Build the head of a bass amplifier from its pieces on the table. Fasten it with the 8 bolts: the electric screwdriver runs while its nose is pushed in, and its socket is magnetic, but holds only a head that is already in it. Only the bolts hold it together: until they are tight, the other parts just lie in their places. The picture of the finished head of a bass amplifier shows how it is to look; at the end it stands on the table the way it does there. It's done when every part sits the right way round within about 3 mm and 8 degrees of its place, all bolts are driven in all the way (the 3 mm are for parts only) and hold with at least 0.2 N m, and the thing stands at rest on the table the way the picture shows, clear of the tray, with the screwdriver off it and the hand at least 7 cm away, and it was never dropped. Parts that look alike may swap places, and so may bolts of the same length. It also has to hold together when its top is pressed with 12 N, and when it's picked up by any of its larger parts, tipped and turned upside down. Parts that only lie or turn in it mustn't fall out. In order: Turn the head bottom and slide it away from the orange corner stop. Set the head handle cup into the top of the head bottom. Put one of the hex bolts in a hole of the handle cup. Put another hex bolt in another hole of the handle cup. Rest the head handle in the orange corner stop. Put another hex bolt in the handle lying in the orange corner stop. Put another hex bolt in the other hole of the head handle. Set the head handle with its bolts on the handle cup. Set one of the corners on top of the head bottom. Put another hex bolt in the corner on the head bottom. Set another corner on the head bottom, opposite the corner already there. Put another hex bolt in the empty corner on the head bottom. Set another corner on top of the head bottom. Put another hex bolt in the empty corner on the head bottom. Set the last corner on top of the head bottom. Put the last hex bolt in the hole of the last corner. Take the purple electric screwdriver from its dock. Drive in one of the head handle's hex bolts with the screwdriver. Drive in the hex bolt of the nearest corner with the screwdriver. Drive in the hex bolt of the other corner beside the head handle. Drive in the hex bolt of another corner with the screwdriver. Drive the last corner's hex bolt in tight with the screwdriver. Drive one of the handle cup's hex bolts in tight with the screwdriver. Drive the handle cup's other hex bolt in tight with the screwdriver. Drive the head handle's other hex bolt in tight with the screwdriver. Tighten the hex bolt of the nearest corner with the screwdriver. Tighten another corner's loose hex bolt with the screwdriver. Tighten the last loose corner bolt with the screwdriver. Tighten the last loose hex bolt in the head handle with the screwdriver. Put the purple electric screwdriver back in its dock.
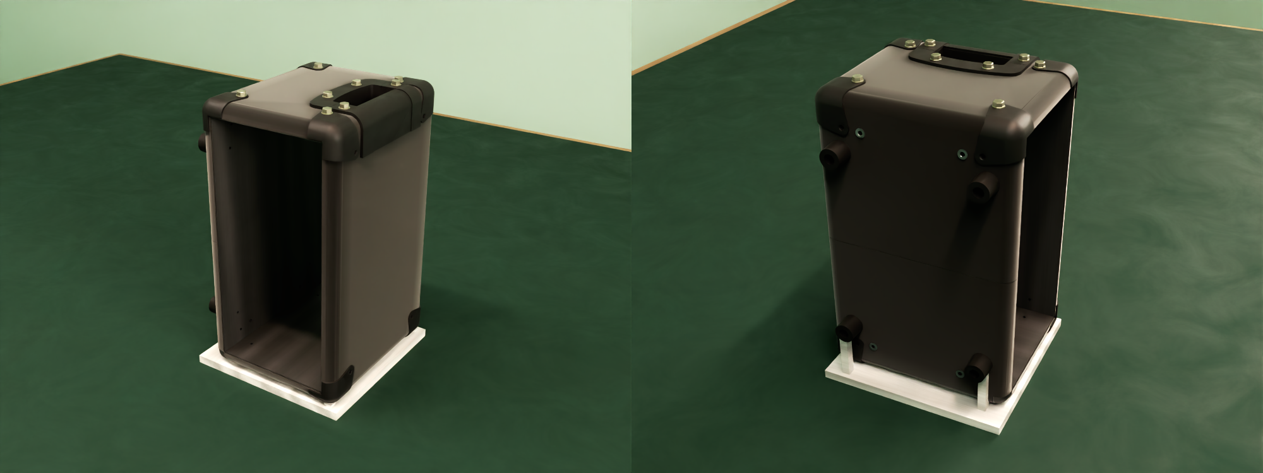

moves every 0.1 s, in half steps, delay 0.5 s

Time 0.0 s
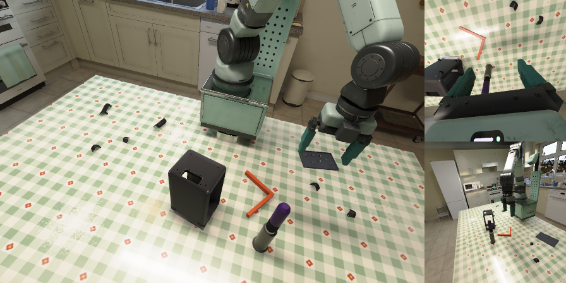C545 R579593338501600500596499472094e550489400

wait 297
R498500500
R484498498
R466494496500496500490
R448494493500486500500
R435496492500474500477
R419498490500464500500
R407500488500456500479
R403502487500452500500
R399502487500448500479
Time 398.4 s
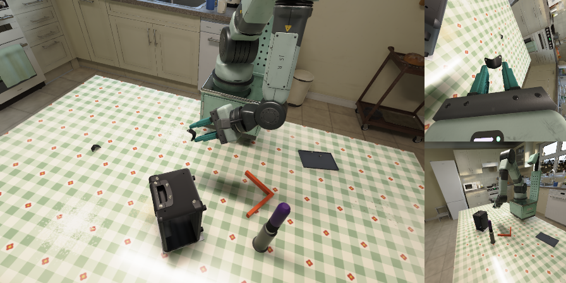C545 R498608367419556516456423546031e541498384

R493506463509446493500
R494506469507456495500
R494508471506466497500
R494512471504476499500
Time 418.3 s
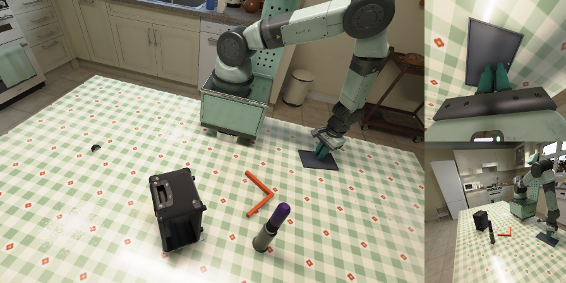C545 R631661402500600501461500592012e601526400

R500504498
R500506498
hold
R500500500
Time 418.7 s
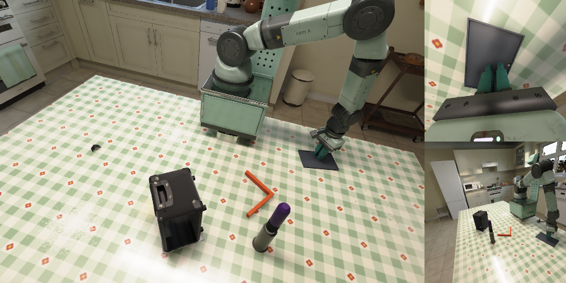C545 R631662402500600501460499592012e601527400

hold
hold
hold
hold
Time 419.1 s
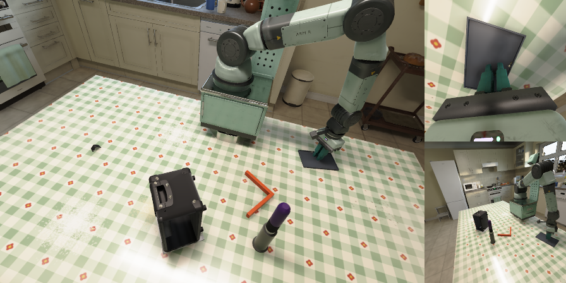C545 R631663402500600501460499592012e602528400

hold
R500500500500500500488
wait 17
R499488496
R495470489
R487452474497500506500
R477440457496500514500
R464438439493502519500
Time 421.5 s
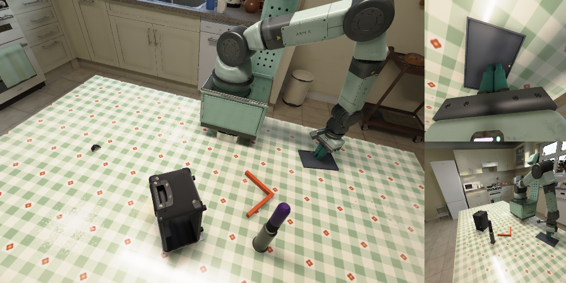C545 R631663402500600501460499592006e602528400

R453442429493502521500
R447444425491500523500
R443446422491500523500
R443448424491502523500
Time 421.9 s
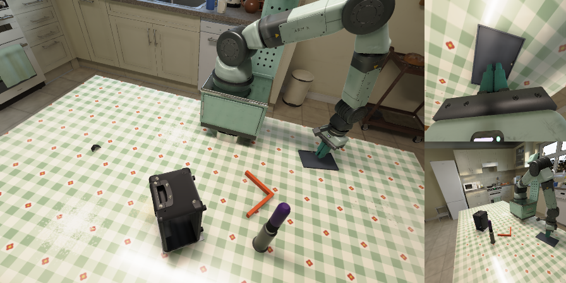C545 R629655398497600499460500592006e598523398

R440448420491502523500
R436450421491500523500
R433452429491500523500
R426454434491500523500
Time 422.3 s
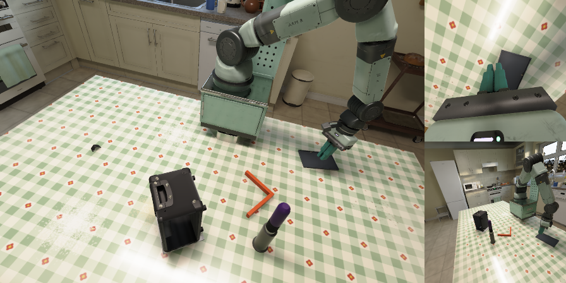C545 R619643383482598494461499592006e588516393

R426458436491500523500
R419462437491502523500
R419466443491502523500
R412462444489500523500
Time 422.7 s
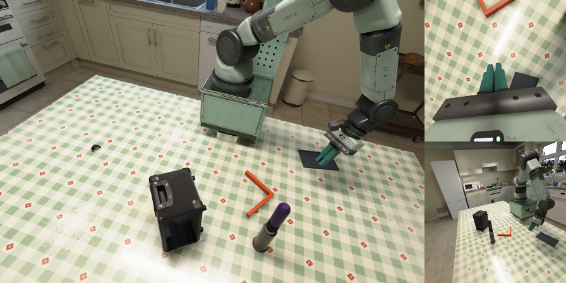C545 R605632366466593488462498593006e581511391

R410460446489500523500
R407462452491500523500
R405462452491500523500
R405466455491500523500
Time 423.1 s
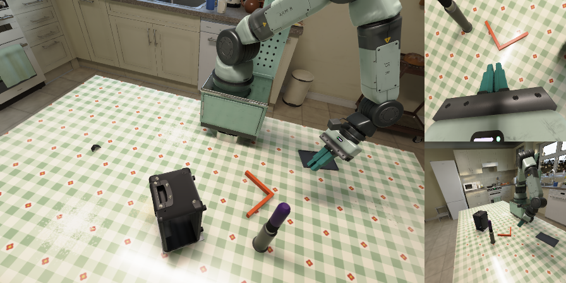C545 R589623352451585482463498593006e576508390

R406470460491500523500
R406470464491500523500
R401470467491502523500
R399472473489500523500
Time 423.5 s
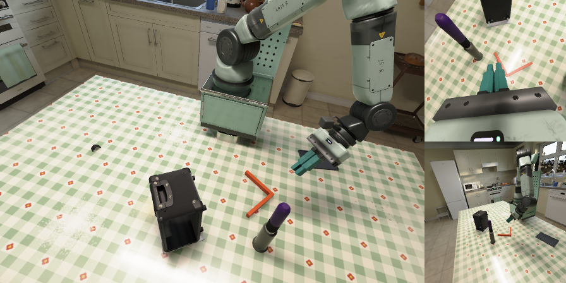C545 R569615341437574477464498593006e572505389

R400476475489500521500
R400476479491500521500
R397476483491500523500
R397480487491500523500
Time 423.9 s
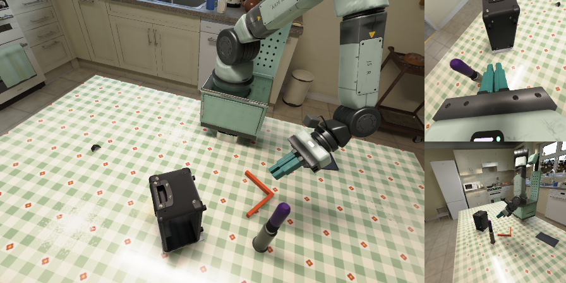C545 R548608333426561473464498593006e569504388

R396486493491500521500
R402496497491500519500
R407504500492500517500
R431514501496500512500
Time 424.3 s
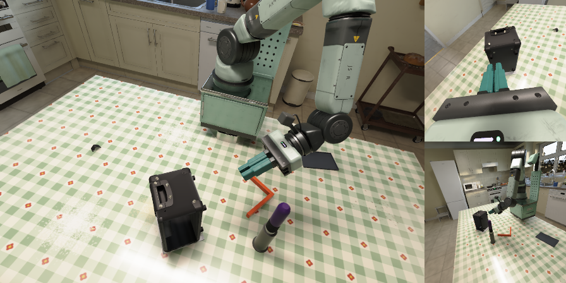C545 R526603327417547469465499594006e565504386

R457518503499500506500
R482514502
hold
hold
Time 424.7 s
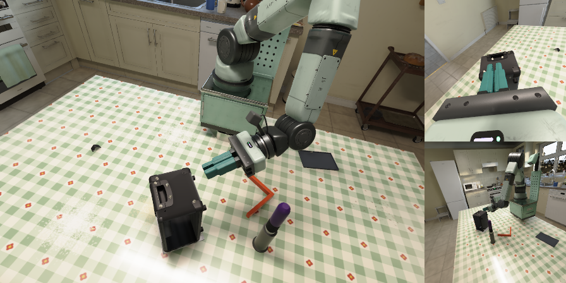C545 R504600326411531467465500594006e563508381

R500500500
hold
hold
hold
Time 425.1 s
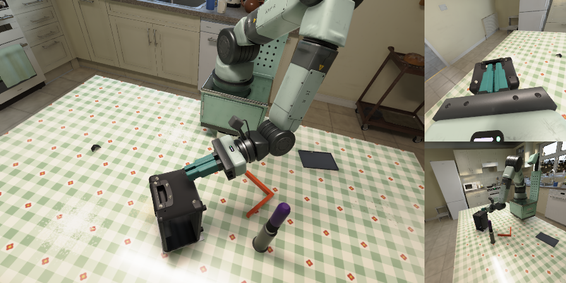C545 R496603326410527467465499594006e562512376

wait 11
R497504506
R487512523
R477518539
R479516536
R490508519
hold
hold
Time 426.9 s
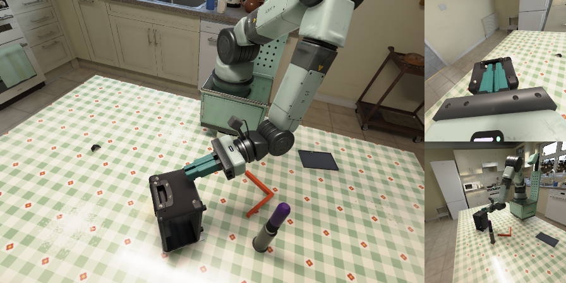C545 R496604327410527466465499594006e562512376

hold
hold
hold
hold
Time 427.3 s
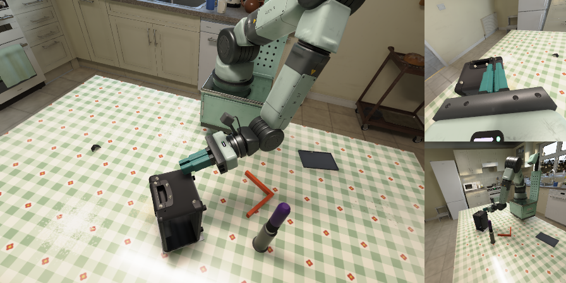C545 R492607333410527466465500594006e561514375

R500502500
R500506500498500500500
R500510500498500498500
hold
R500502500500500498500
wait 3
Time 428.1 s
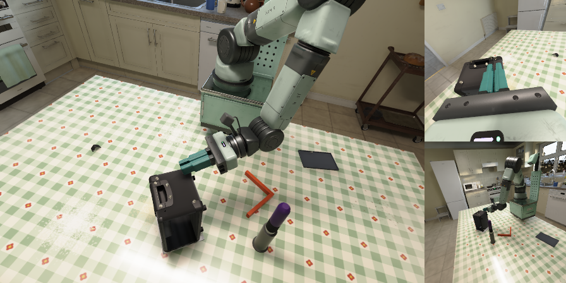C545 R492607333410527466465500594006e562514374

hold
hold
hold
R500500500498500504500
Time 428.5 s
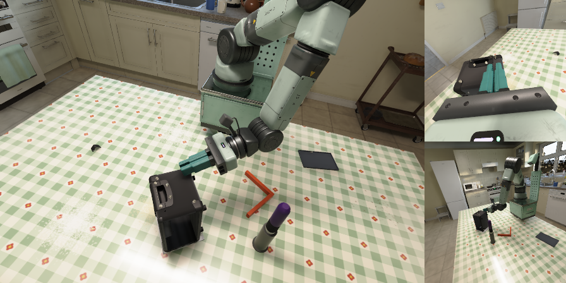C545 R492608333410528466465501594006e561514374

R500500500497500506500
R500500500498500504500
hold
hold
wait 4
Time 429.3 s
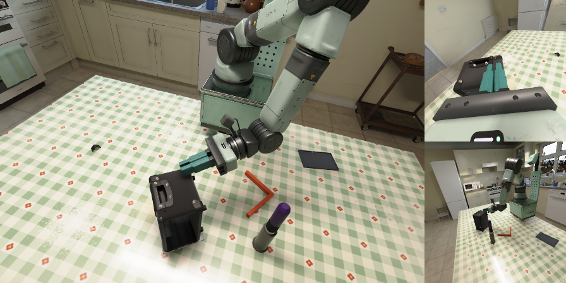C545 R492608333410526466465501594006e562516373

hold
R500502500500500502500
R500506500
R500506500
R500504500
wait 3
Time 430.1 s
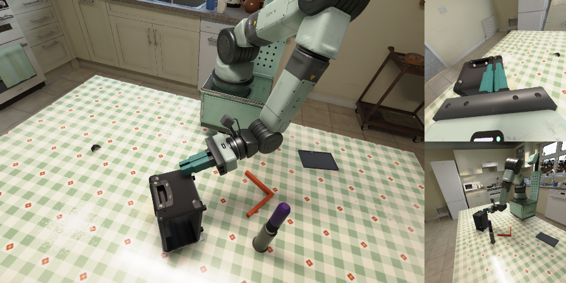C545 R492608333409525466465501594006e563516373

hold
hold
hold
R500502500
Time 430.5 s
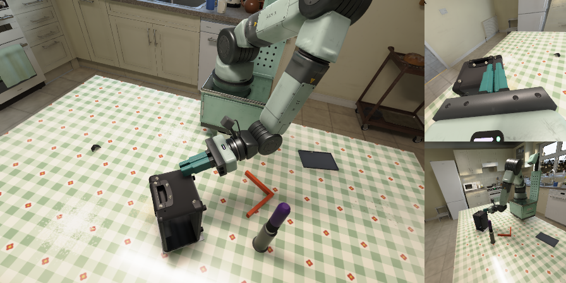C545 R492609333409524466465501594006e563517373

R500500500
R500500500500500500500
hold
hold
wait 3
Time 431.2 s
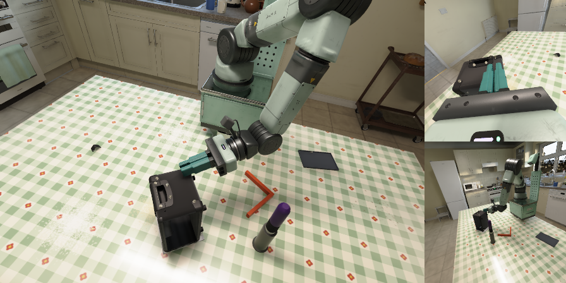C545 R492609333409524466465501594006e563517373

R500500500500500500515
R500500500500500500505
hold
hold
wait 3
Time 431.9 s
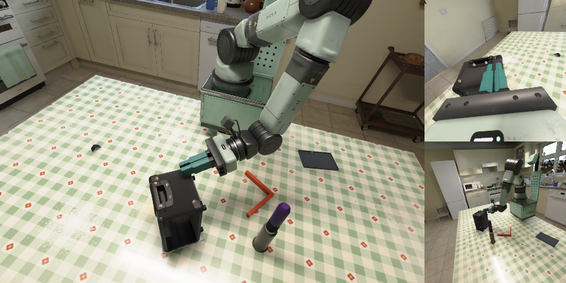C545 R492609333409524466465501594011e563517373

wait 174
R502496500
R506484503
R507470505
R501460506
R485458508501504494505
R452474514502510482500
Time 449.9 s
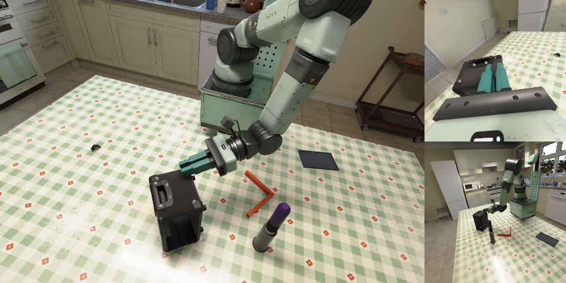C545 R492609333409524466465501594011e563517373

R422496524505516474511
R409514535506522469500
R410524539504524466505
R414530541504526468500
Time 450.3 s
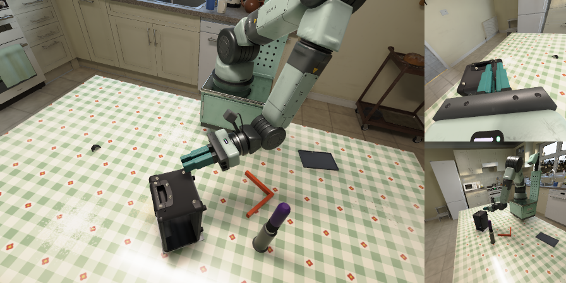C545 R493603334409524466465501594011e562512376

R416534544504526468506
R418538544504528470500
R418540544504528472505
R419542548503526474500
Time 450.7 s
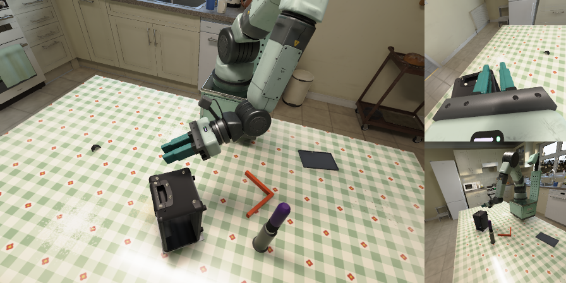C545 R479601339411541477476503597022e549503380

R418540554503528476506
R427540553501526478500
R428542555501526480500
R428542555500526484500
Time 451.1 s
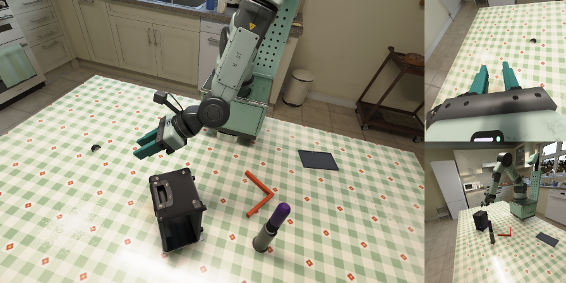C545 R461608348420560495497504600033e534501379

R426544557498526486500
R428544559498526486500
R434544560498524488505
R436546560495524489500
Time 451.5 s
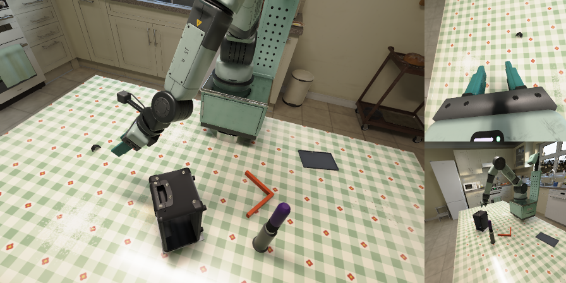C545 R444617358433573511517501599044e517504378

R434550558495524491500
R432552558495524493497
R435556554495522493500
R437560552495520495500
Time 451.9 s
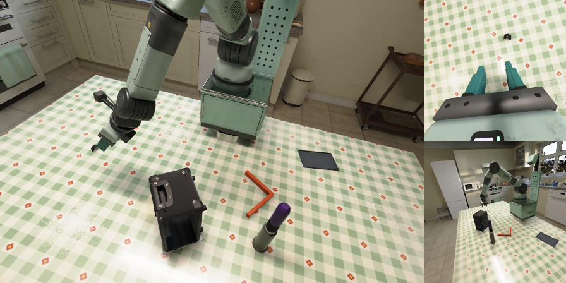C545 R428627371445581523536498593044e498510379

R443560551495520495500
R452560546495518495500
R460554541494514497500
R477544525496508499500
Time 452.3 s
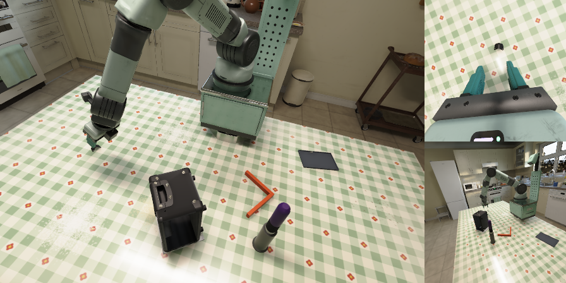C545 R414637383456585529552498585048e480518384

R490528513
R498514504
hold
hold
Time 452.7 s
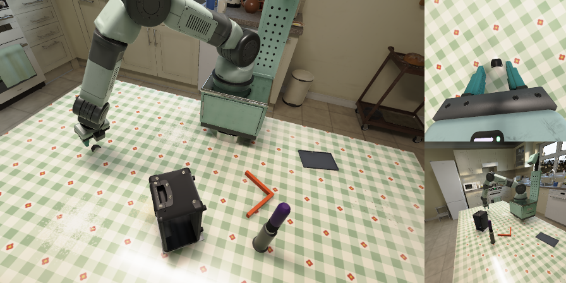C545 R401650394464588532564499577046e464530391

hold
hold
hold
hold
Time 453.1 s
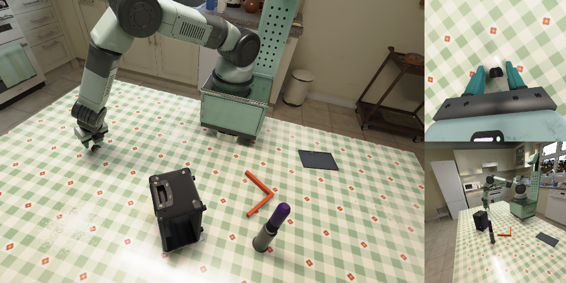C545 R398657398466588532567500574046e460536393

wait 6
R500504500
R498518498
R498528498
R500522498
hold
hold
hold
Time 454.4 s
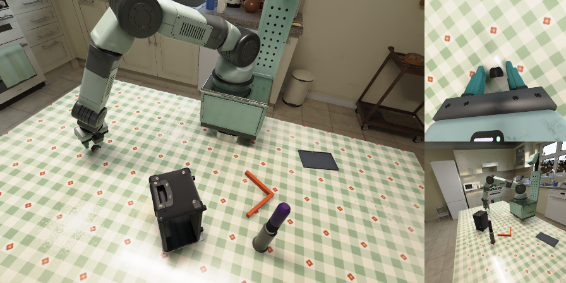C545 R398657398465588532567500574046e460536392

hold
hold
hold
hold
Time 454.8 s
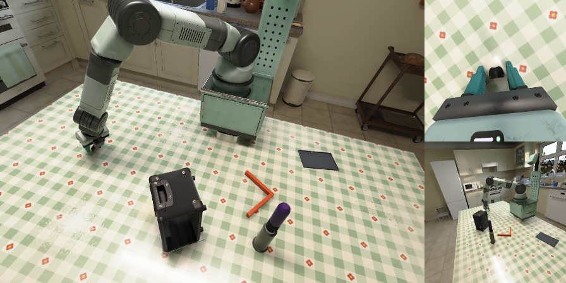C545 R398661397465588532567500574046e460540391

R500504500
R500508500
R500508500
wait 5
R500504500500500500496
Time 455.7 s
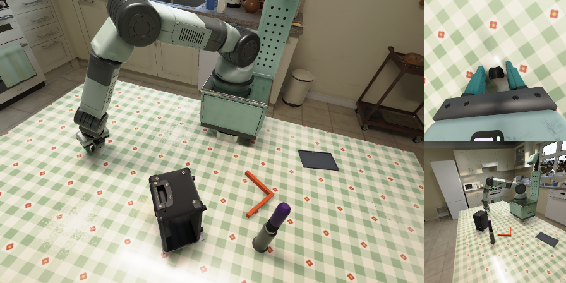C545 R398662397466588532567500574046e460541391

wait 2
R500504500500500500496
hold
R500504500500500500496
hold
R500504502500500500496
hold
R500504502500500500496
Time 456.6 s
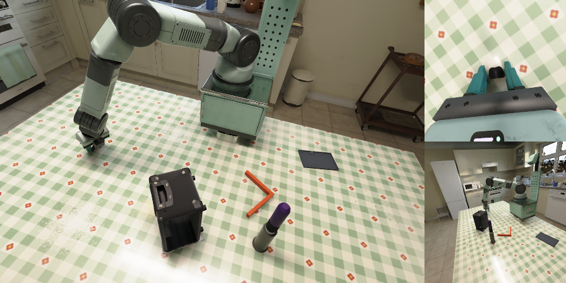C545 R398662397465588532567499574040e460541391

hold
hold
hold
hold
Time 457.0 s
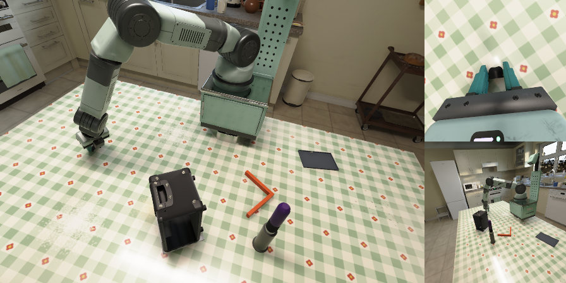C545 R398662397465588532567499574034e460541391

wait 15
R500498500
R500482498498502500500
R503464494496506499500
R507452489492516499500
R512448481488528500500
R519446474486540500500
R524446469484548498500
R531448460482552498500
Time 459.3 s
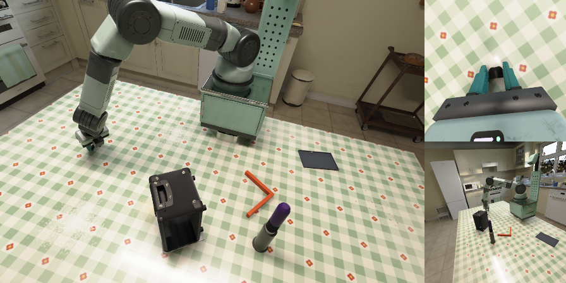C545 R398660397466589531568500573034e460539391

R536450454482556498500
R541454451484558496500
R543456449484560496500
R543460447486560496500
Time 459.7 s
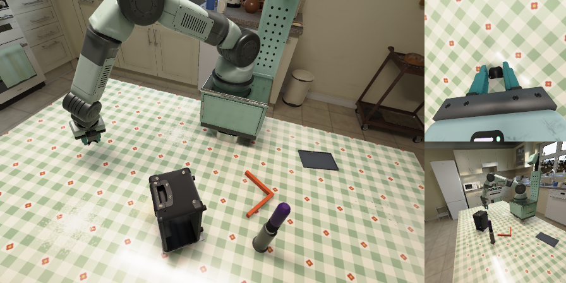C545 R402648392473591530583506555034e461530395

R541466447491558495500
R546470443493558493500
R546470441495558495500
R546470439497562494500
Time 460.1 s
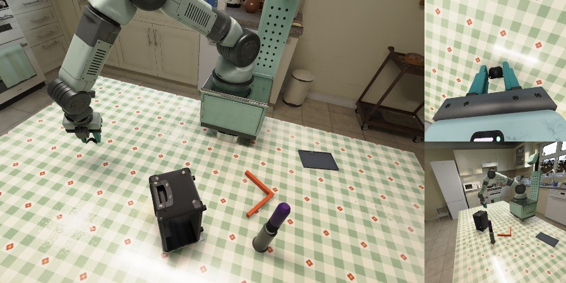C545 R410638383487595527598509515034e465523397

R544472439497560494500
R544472441499558492500
R544472443501560492500
R543476445505560491500
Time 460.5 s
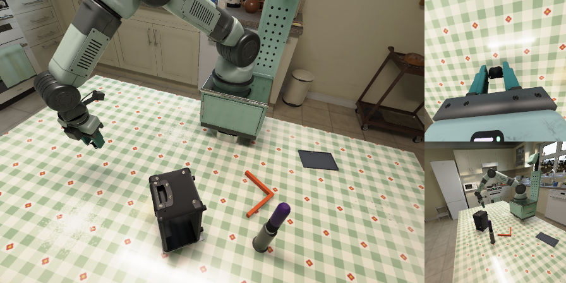C545 R419630371501597523595506471034e468520395

R544478443507558491500
R546480443507558489500
R548478444509560489500
R548478442511558489500
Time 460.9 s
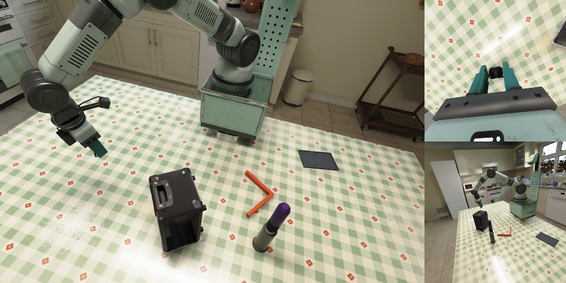C545 R429624358515597518573501432034e472520390

R548478442514556488500
R548480442516556486500
R548482444518556486500
R550480442520556484500
